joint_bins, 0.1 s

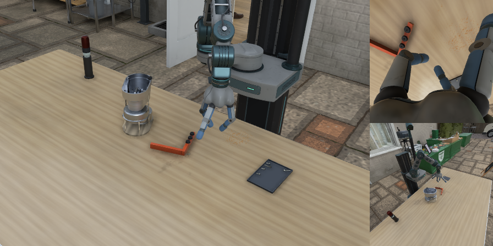R joints 43 -82 24 112 1 41 -56, 477 123 98, 5 2 -100, -9 100 2, 25, tips 0 -21 157, 123 0 139, 0 23 157, -124 0 138. Torso joints 563. Base. Camera 1530 742 888, -68 -49 -54, -60 80 3

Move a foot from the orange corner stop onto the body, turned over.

133 130 128 131 128 126 112 43 128 127 128 128 128 128 128 128 128 128 128 128 128 128 128 128
